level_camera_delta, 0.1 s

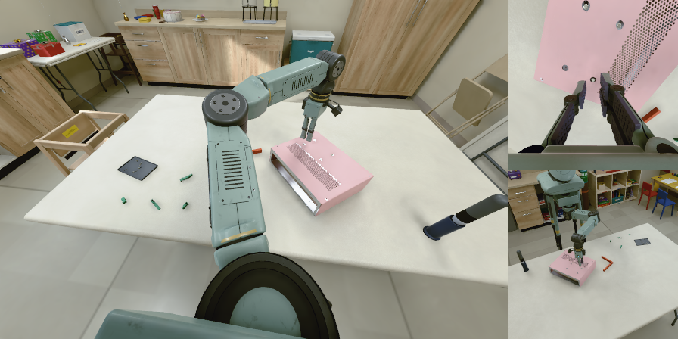R 219 420 559, 0 100 0, -61 0 -79, 22. Base. Camera 575, 0 75 66, 100 0 0

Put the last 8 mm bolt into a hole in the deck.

R500500500 B500502500
